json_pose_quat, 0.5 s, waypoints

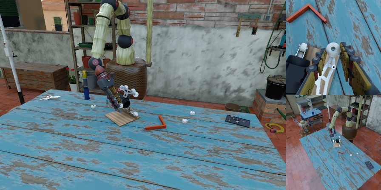R 594 142 149, 15 56 -82, 97 -26 0, 33. Base. Camera 1550 519 664, -89 -21 -41, -24 97 2
{"arm": {"position": [0.594, 0.142, 0.149], "rotation": [0.184, -0.756, -0.581, -0.239], "gripper": 0.033}, "base": [0.000, 0.000, 0.000]}

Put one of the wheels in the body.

{"arm": {"position": [0.593, 0.141, 0.142], "gripper": 0.029}}
